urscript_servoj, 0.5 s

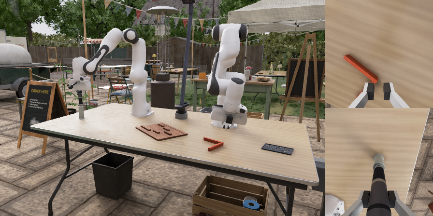R joints -75 -2 28 142 2 40 -48, 379 -707 202, 0 0 -100, -1 -100 0, 30. L joints -2 3 -14 155 18 32 -13, 417 452 99, -11 -18 -98, -31 94 -14, 16. Camera 1811 738 511, -87 -44 -21, -45 89 0
servoj([-1.3138, -0.0296, 0.4874, 2.4757, 0.0271, 0.6913, -0.8411]) # right
rq_move(160) # right
servoj([-0.0266, 0.0557, -0.2435, 2.7109, 0.3065, 0.5555, -0.2351]) # left
rq_move(205) # left

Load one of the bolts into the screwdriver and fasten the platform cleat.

servoj([-1.3137, -0.0295, 0.4873, 2.4755, 0.0291, 0.6917, -0.8427]) # right
rq_move(255) # right
servoj([-0.1830, 0.1299, -0.3544, 2.6233, 0.2073, 0.5083, -0.6268]) # left
